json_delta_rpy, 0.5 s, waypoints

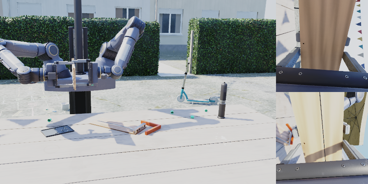R 509 -59 300, -1 100 0, 0 0 100, 103. L 471 -45 300, 2 -100 0, 0 0 100, 110. Base. Camera 1903 -68 538, -94 24 -23, 24 97 2

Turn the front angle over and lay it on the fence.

{"right": {"position": {"x": -0.1, "y": -0.1, "z": 0.4}, "rotation": {"roll": 0.1, "pitch": 0.1, "yaw": 0.0}, "grip": 0.82}, "left": {"position": {"x": 0.6, "y": -2.0, "z": 0.3}, "rotation": {"roll": 0.0, "pitch": 0.0, "yaw": 0.1}, "grip": 0.82}, "base": {"forward": 0.0, "left": -0.2, "turn_left": 0.0}}
